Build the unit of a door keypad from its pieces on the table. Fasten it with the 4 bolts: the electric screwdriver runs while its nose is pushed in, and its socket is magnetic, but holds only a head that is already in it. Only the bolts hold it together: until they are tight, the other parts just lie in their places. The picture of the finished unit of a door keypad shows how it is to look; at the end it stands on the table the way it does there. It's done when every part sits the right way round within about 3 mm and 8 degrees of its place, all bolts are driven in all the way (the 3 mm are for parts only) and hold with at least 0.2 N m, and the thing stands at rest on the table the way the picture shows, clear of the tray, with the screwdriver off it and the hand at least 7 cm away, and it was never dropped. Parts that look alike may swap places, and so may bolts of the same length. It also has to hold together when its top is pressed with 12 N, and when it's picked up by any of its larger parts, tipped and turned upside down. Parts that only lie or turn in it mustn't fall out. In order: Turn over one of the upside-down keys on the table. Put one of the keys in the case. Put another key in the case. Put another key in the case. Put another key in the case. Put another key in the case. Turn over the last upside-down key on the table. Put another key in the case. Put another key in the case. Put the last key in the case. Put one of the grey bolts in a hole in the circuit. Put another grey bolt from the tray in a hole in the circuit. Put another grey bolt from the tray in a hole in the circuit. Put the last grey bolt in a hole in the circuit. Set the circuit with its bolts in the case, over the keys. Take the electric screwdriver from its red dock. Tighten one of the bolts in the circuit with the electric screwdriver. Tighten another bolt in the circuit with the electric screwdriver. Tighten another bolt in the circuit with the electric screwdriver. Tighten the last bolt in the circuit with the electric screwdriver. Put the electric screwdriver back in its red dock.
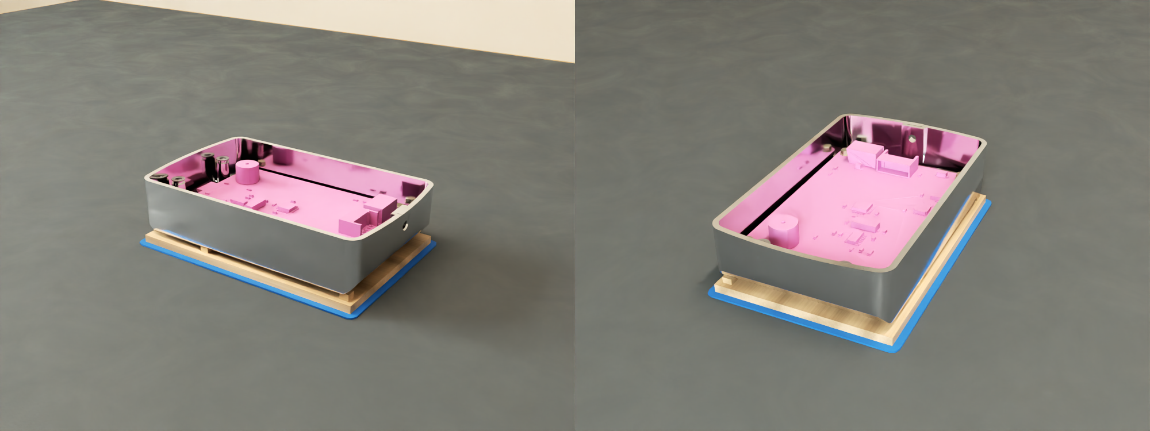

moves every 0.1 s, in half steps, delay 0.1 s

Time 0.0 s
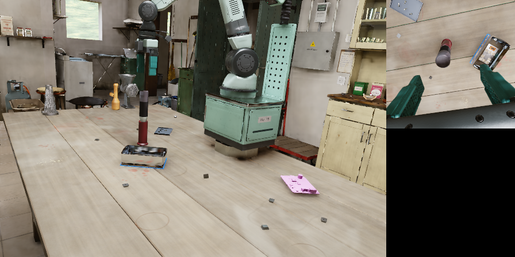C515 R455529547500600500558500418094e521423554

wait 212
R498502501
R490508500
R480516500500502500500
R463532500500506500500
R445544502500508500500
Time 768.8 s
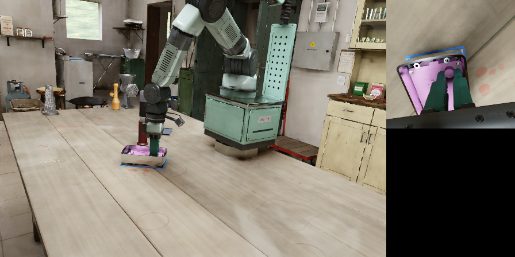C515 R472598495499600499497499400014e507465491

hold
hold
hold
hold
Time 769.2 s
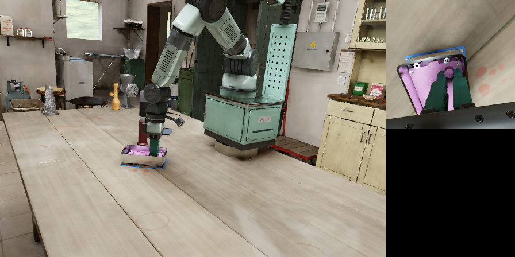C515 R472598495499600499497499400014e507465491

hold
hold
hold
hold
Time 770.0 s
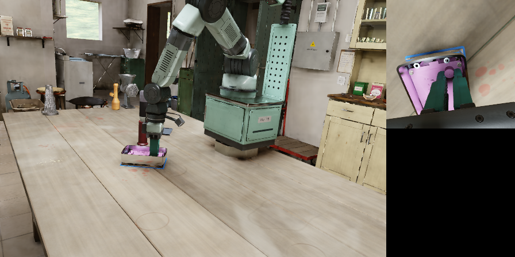C515 R472598495499600499497499400014e507465491

hold
hold
hold
hold
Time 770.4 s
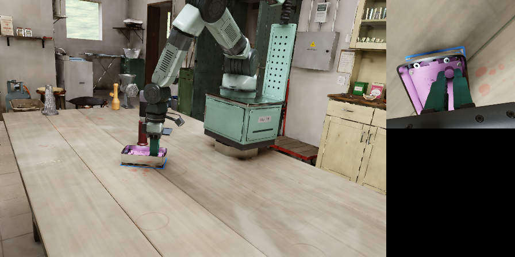C515 R472598495499600499497499400014e507465491

hold
hold
hold
hold
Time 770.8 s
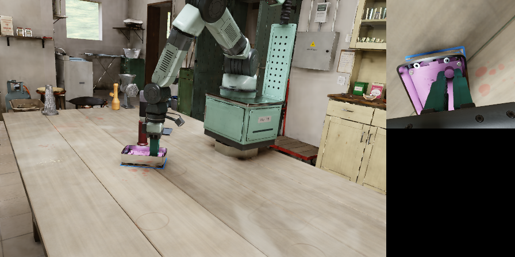C515 R472598495499600499497499400014e507465491

hold
hold
hold
hold
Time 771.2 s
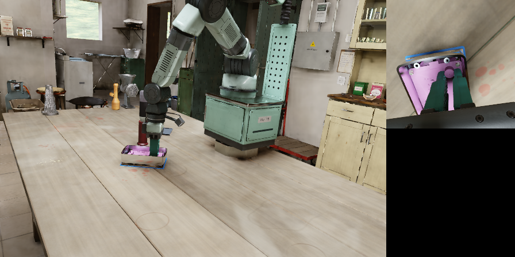C515 R472598495499600499497499400014e507465491

hold
hold
hold
hold
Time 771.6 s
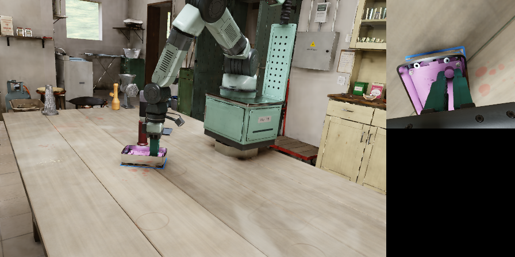C515 R472598495499600499497499400014e507465491

hold
hold
hold
hold
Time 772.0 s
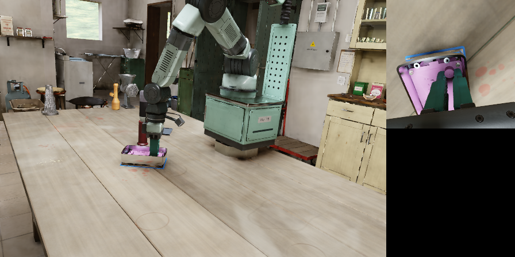C515 R472598495499600499497499400014e507465491

hold
hold
hold
hold
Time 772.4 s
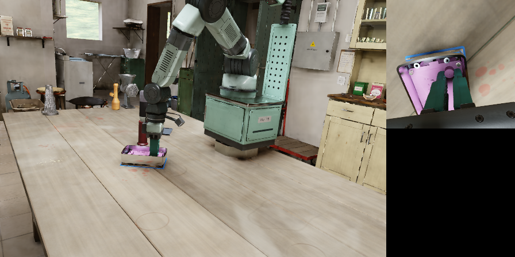C515 R472598495499600499497499400014e507465491

hold
hold
hold
hold
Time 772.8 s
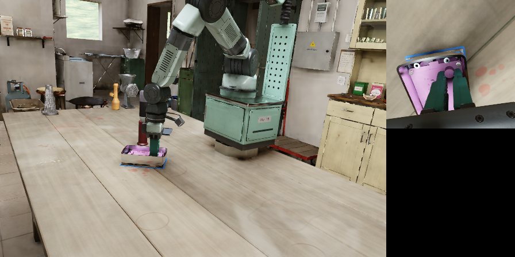C515 R472598495499600499497499400014e507465491

hold
hold
hold
hold
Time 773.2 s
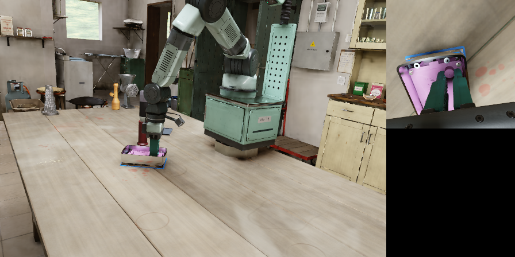C515 R472598495499600499497499400014e507465491

hold
hold
hold
hold
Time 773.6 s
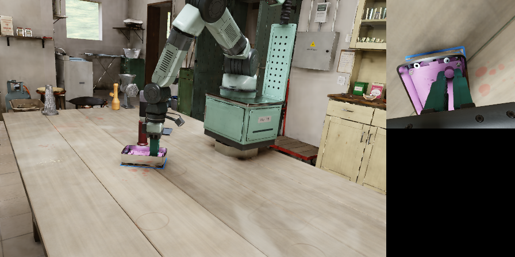C515 R472598495499600499497499400014e507465491

hold
hold
hold
hold
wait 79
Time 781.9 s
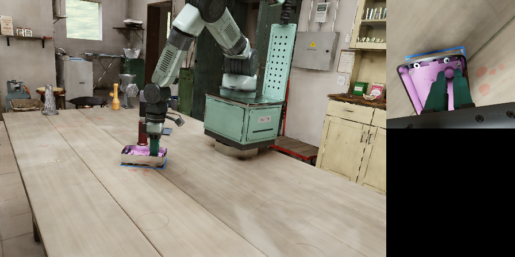C515 R472598495499600499497499400014e507465491

hold
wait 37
R498500501500500500515
R498502501500500500505
hold
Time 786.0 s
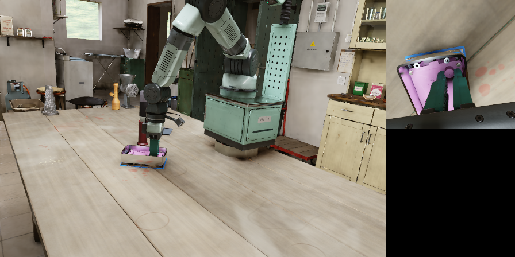C515 R472598495499600499497498400014e507465491

R500500500
hold
hold
hold
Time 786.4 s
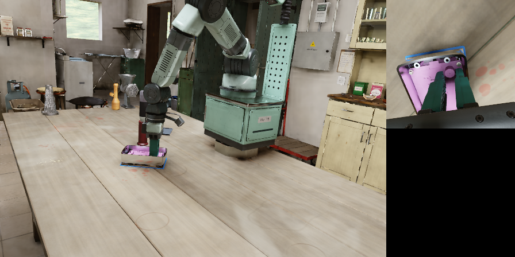C515 R472598495499600499497499400019e507465491

hold
hold
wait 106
R500496500
R500484500
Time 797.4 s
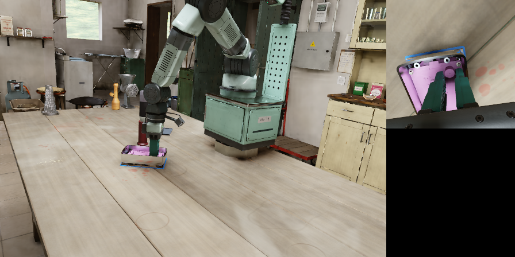C515 R472597495499600499497499400019e507465491

R498466501500502500500
R492440506500506500500e535464504
R482424516500518500500
R465424533500540500500
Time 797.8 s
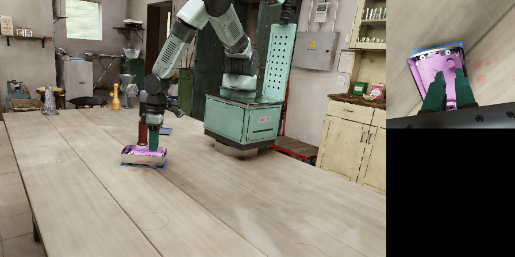C515 R470586497499600498491498400019e513458492

R449430549500556500500
R445436554502564499500
R446440558502568499503e499494506
R451442562500568500500
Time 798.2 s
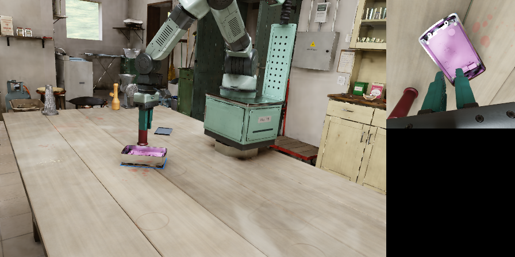C515 R459572508499600499448499415019e514454495

R459442566500568500508
R467442568502568499500
R474442570502568499509e494494509
R482442574500568500500
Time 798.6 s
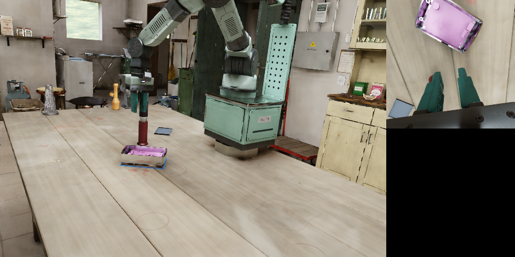C515 R451557525499600500410499456036e513452498

R492444577500568500511
R501444580500568500500
R507444581499568498510e496490515
R509450577499564498500
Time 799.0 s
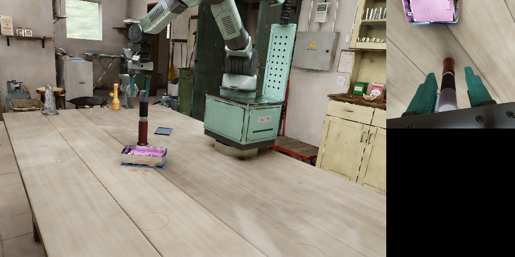C515 R451547540499600500400499499057e512448502

R506462567502554499503
R505480548502536499500
R503494528502520499500
R503500510500508500500
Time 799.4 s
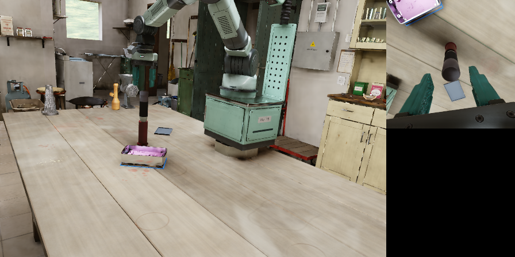C515 R452541550500600500404500528060e510448504

hold
hold
hold
hold
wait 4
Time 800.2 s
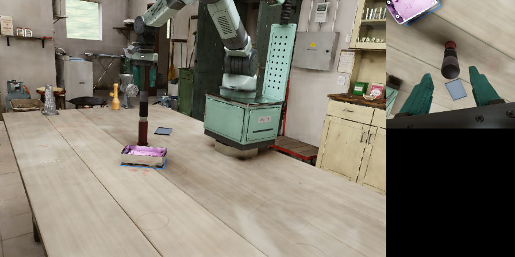C515 R453542551500600500404500528060e510448504

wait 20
R500502500500500500497
R501510502
R502522503500500500494
R501538502
R501550502
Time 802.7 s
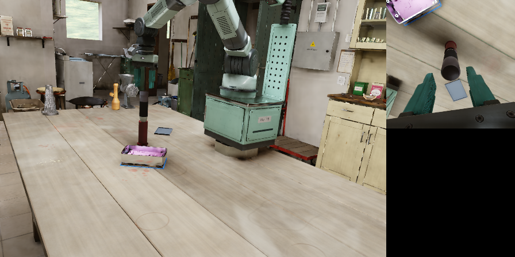C515 R453546551500600500404500528052e508450504

R502554499
R502554499500500500495e474530491
R502554499
R501552502
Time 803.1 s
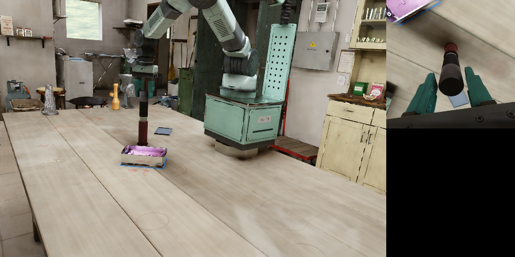C515 R453558551500600500404500528047e502455503

R498540501
R498528501
R500514500
R500504500500500500503
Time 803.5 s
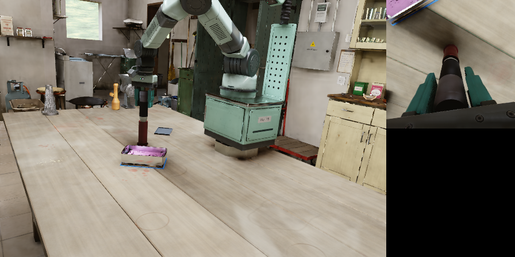C515 R453565551500600500404500528047e499458503

hold
R500500500500500500460
R500500500500500500460
R500500500500500500460
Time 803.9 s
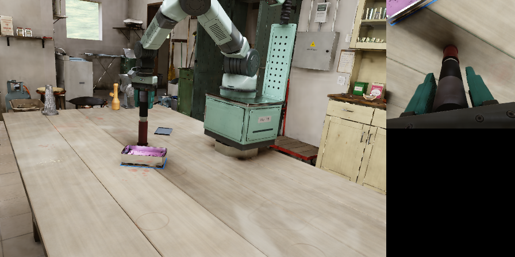C515 R453565551500600500404500528040e499458503

R500500500500500500464
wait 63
R499490498
R500474497
R500440500
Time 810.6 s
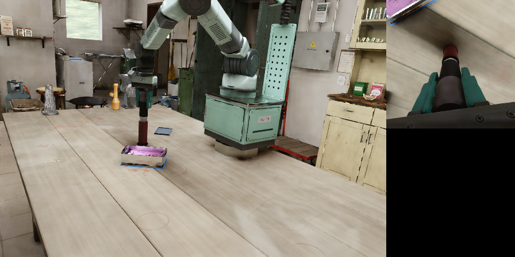C515 R453562551500600500404500528037e500457503

R500410500e544460503
R498394501
R499392498
R496416474499494498500
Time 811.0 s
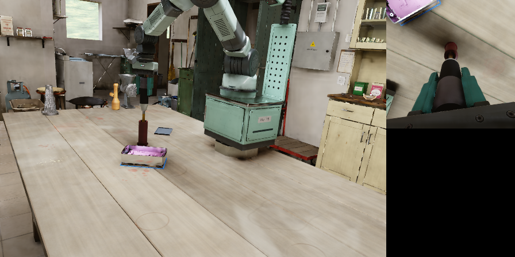C515 R453545551500600500404500528037e510448504

R494448440499488498500
R490480414499482498500
R489506402496480498500e521516468
R493518397495478496500
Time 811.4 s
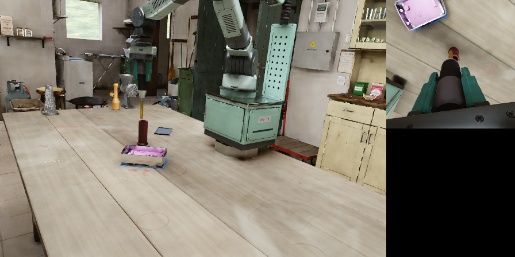C515 R451536537501600499402501519037e517447500

R501522396498476497500
R519522403498476497500
R536522406495476496500
R553522410495476496500
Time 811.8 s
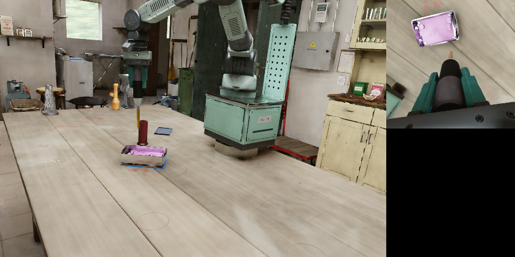C515 R453541516504600497400504502037e523450494

R567520418498476497500e558500478
R568520427498478497500
R565524433499480496500
R548522453498486497500
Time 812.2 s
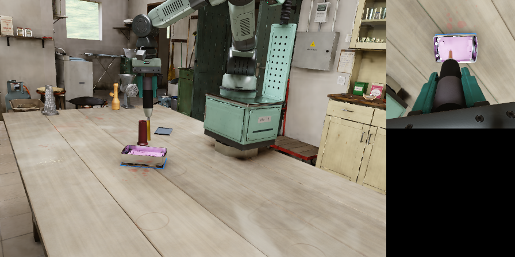C515 R467546498507600496401507484037e535450490

R527518473499492498500
R512510489
hold
R500498500
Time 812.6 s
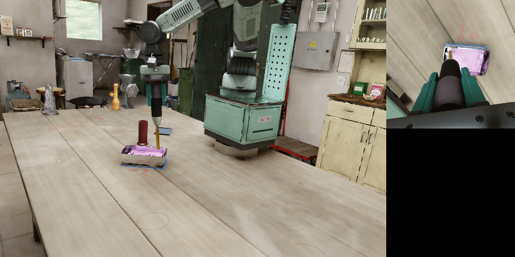C515 R472550493508600497403508479037e537450489

hold
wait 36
R500502500
R500512500
R500524500
